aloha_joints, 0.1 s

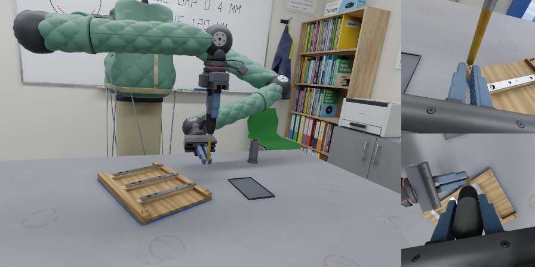R joints 80 15 -85 93 -101 92 -13, 759 133 253, 1 1 -100, 100 0 1, 31. L joints 61 45 -102 117 -22 -72 -76, 744 133 95, 95 -6 -31, -6 -100 0, 8. Torso joints 754. Camera 1452 -152 362, -91 33 -23, 33 94 7
[1.058, 0.785, -1.774, 2.040, -0.387, -1.255, -1.335, 0.07, 1.392, 0.265, -1.485, 1.615, -1.756, 1.602, -0.234, 0.28, 0.754]

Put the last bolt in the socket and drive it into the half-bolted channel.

[1.076, 0.825, -1.768, 2.101, -0.322, -1.259, -1.372, 0.08, 1.392, 0.273, -1.484, 1.611, -1.756, 1.599, -0.245, 0.00, 0.754]
